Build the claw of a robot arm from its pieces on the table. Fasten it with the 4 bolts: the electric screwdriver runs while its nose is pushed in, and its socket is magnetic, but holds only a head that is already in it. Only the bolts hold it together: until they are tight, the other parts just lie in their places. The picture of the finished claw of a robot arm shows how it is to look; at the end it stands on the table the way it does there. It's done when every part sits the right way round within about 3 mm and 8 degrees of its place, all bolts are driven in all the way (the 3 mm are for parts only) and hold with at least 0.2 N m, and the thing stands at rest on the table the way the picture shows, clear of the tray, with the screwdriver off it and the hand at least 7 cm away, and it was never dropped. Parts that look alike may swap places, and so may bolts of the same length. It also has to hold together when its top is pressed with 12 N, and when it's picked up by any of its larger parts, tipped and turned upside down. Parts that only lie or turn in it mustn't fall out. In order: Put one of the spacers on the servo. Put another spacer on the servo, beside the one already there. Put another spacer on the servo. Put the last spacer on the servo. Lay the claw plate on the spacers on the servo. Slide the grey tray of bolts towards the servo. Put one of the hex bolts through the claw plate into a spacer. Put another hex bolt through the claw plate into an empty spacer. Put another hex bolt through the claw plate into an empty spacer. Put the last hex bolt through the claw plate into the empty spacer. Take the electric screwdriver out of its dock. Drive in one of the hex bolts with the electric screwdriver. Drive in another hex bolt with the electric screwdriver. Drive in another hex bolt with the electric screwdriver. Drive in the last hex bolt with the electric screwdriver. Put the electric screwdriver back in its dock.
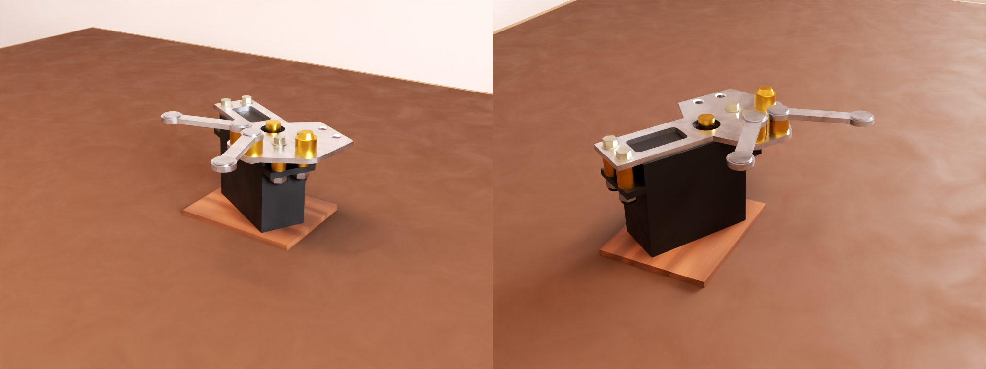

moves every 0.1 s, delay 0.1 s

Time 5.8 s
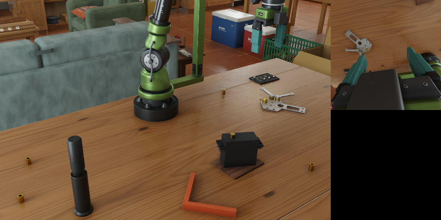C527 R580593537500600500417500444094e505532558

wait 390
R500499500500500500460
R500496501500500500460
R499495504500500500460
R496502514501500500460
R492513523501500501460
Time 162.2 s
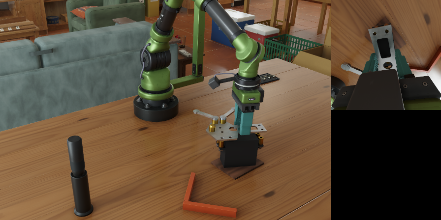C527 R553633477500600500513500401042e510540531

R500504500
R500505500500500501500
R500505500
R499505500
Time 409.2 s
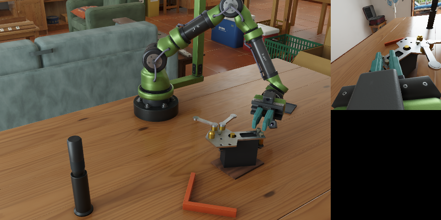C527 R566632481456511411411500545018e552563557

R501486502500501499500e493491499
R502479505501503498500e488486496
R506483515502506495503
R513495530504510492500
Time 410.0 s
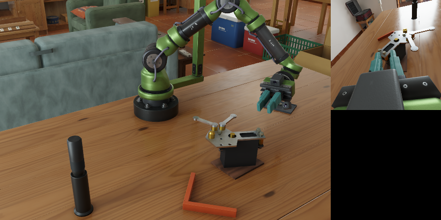C527 R574627502440530426425510565021e551560559

R516511536506514489500
R515511535506513489500
R516510535506513489500
R517510535506514489500
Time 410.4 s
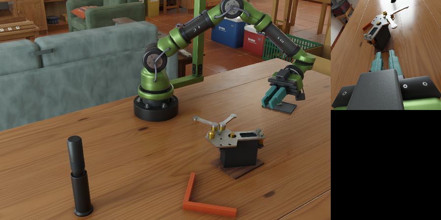C527 R581631516433545441440514579017e554565561

R516510535506514489500
R516511534506513489500
R516511534505513489500
R516510534505513489500e505508496
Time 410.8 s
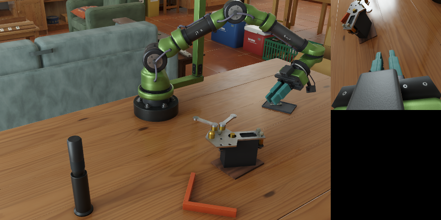C527 R589636533432563462463515592017e557569561

R517510535506513489500
R518511536506514489500
R519512537506514489500
R519512537506513489500
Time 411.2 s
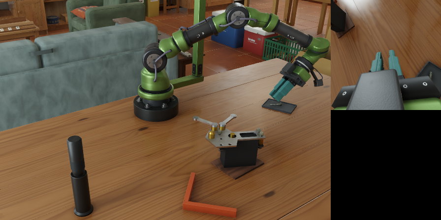C527 R595641547436574479482512598017e559573560

R520513538506513489500
R520515538506513489500
R519517535505512490500
R517517531504510491500
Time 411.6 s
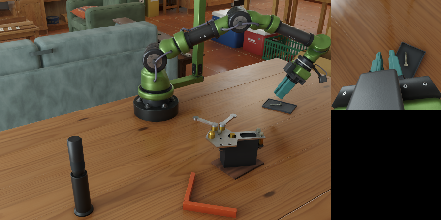C527 R604647564447585498503504600017e560576562

R513516523503507494500
R507513512502503497500
R502509504
hold
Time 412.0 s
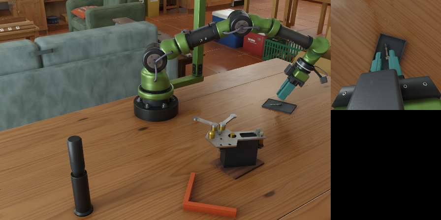C527 R608653572453588506512500599017e561579563

hold
R500500499
hold
hold
hold
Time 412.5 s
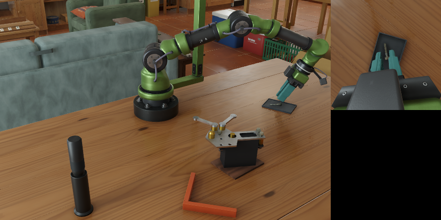C527 R608653572453588506512500599017e561578562

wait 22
R500502500
R500505500
R500506500
R499505500
R500505500
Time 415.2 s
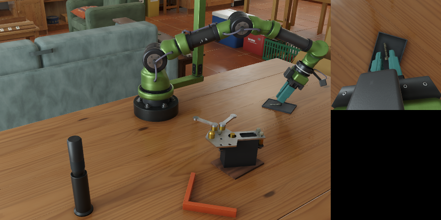C527 R608655572453588506512500599017e562579562

R500506500499500500500
R500506500
R499506500
R500505500
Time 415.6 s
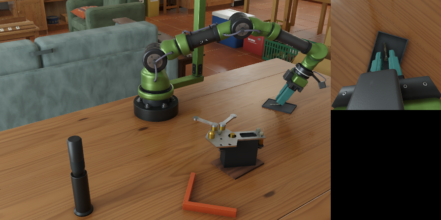C527 R608658572453588505512501599017e562580563

R500504500
R500503500
hold
hold
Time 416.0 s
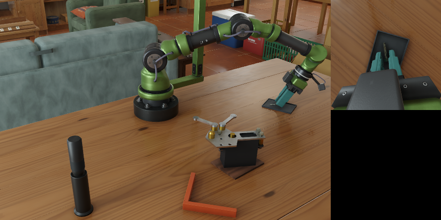C527 R608660572453588505512501599017e562581563

hold
Re499499509
hold
hold
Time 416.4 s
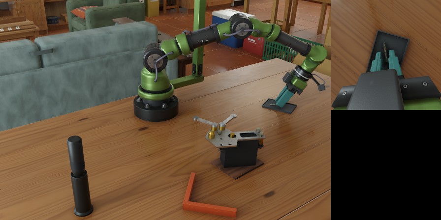C527 R608660572453588505512501599017e562581565

hold
R500500500500500500483
hold
hold
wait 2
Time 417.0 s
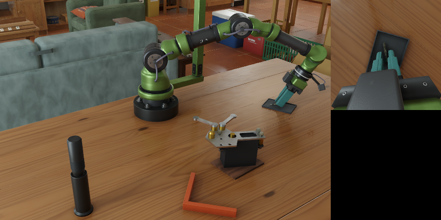C527 R608660572453588505512501599014e562581565

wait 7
R500496500
R500490500
R499484498500498498500e495488494
R498480495499494497500
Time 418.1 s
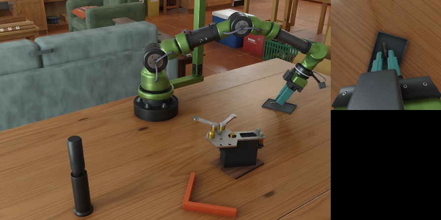C527 R608656572454589505511500599014e561578564

R495480488499489495500
R490483481500486493500
R488486478501484492500
R488487478501483492500
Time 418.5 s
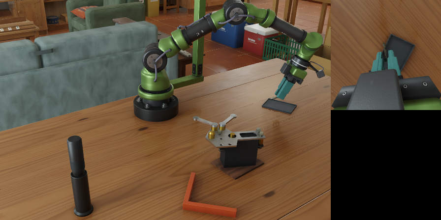C527 R604648565464593496491500600014e554564561

R488488478501483493500
R488489479502484493500
R489490480502484492500
R489490480503483492500
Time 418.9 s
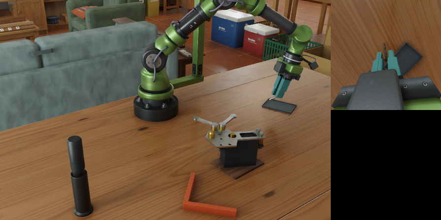C527 R599643555477597491466501594014e543552557

R489490480503483493500
R490490481504484493500
R490490483504484494500
R489491482504484494500
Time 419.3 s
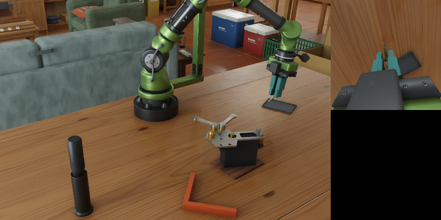C527 R594638546491599493440501580014e532544553

R490491483505483494500
R491491483506483494500
R490491484506484495500
R489492484506484495500
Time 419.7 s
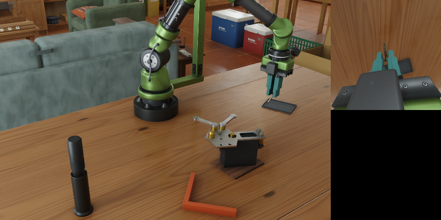C527 R590635539500600499424500565014e523539549

R489492484507483495500
R489493484507483496500
R489493484507483497500
R488493485507484497500
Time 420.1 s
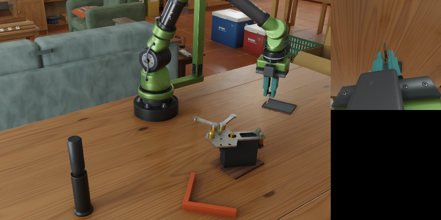C527 R585631532506599512409500541014e516537545

R488494485508484497500
R488495485508483497500
R487494484508483498500
R486494483508483499500
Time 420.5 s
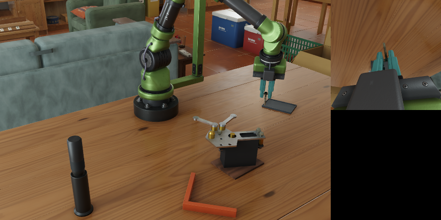C527 R579628524505597526401500517014e513538540

R487495483508483499500
R487495484508483500500
R486495484508483501500
R486496483508483501500
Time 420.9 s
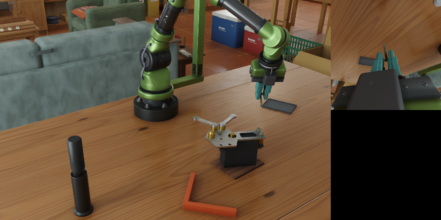C527 R574626518498593536400500494014e514541532

R486497483508483501500
R485497483508483502500
R485497483508483502500
R485497482508483503500
